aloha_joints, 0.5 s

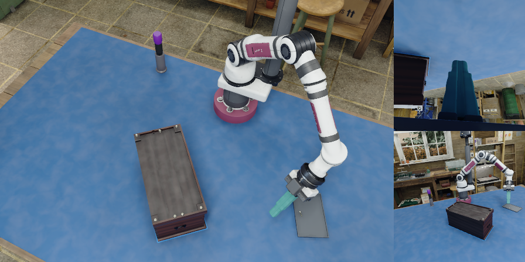R joints -51 43 90 -65 62 104, 411 269 124, 51 -32 -80, 60 79 6, 0. Camera 835 221 1068, -51 -24 -82, -42 91 0
[-0.883, 0.752, 1.577, -1.136, 1.077, 1.824, 0.00]

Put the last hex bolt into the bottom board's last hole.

[-0.880, 0.850, 1.427, -0.603, 1.054, 1.627, 0.00]
